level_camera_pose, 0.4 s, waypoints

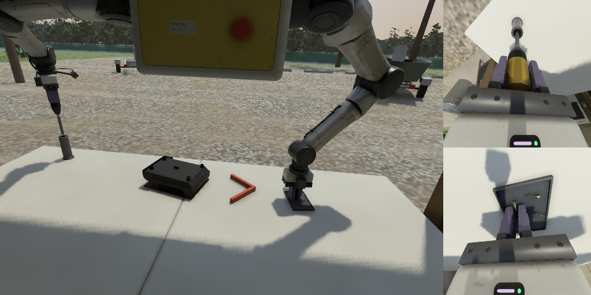R 289 507 736, 0 100 -3, 100 0 2, 9. L -720 241 1025, 0 100 0, 61 0 -79, 37. Base. Camera 1287, 1 40 92, 100 -3 0
R572627434500600497600500502009 L320560506500600500561500421037 B500500500

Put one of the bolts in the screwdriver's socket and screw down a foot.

R572628434500600497600500502000 L320560506500600501561500421027
